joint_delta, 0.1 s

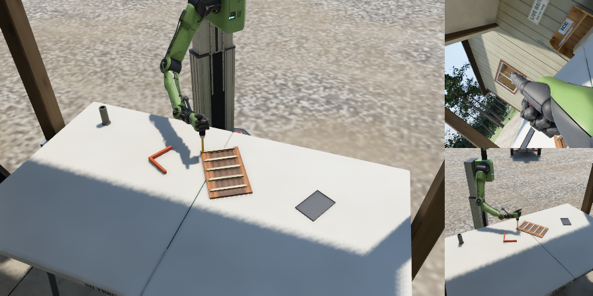R joints -3 36 69 37 125, 535 -374 203, 68 72 13, 71 -69 12, 0, tips 66 95 80, 22 34 64, 5 31 58, -11 29 56. Torso joints 763. Base. Camera 1699 -1058 1197, -65 40 -65, 53 85 -1

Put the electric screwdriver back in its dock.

R497499497497500500t498501500i500503496m500505498r500503496 B500500500
